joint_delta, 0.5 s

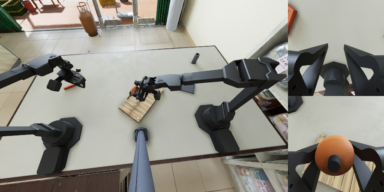R joints 70 11 105 -2 20 2, 239 26 132, 24 65 -72, 94 -35 0, 38. L joints 28 -14 120 0 74 -1, 302 342 149, 1 0 -100, -48 -88 -1, 34. Head -6 60. Camera -94 -7 652, 50 -5 -87, -10 -100 0

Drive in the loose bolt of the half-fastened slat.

R512556330506699494495 L500500500500500500499
